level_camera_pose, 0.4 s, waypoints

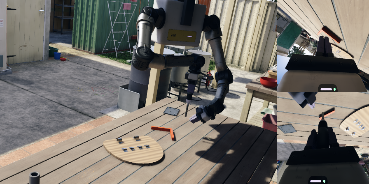R 377 493 1734, 0 100 0, -27 0 -96, 31. L 432 700 1776, -66 71 22, 16 43 -89, 2. Base. Camera 801, 4 30 95, 99 -13 0
R594623683500600500473500404031 L608675694434571522516543411002 B500500500

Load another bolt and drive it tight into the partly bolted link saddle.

R608620695500600500471500404000 L610673686431567529472512405003
